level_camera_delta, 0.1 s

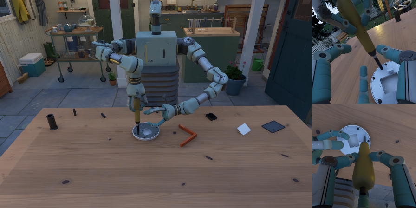R -108 592 954, 0 100 1, -97 0 26, 22, tips 0 -19 145, 17 9 144, -16 8 145. L -50 649 962, -94 0 -34, -34 0 94, 58, tips 0 37 147, 32 -19 147, -31 -19 146. Base. Camera 1545, -1 51 86, 100 1 0

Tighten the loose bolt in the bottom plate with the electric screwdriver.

R500503500500500500485t502528483i469478475m527483480 L483499494500500500499t500500500i499500500m500500500 B500500500
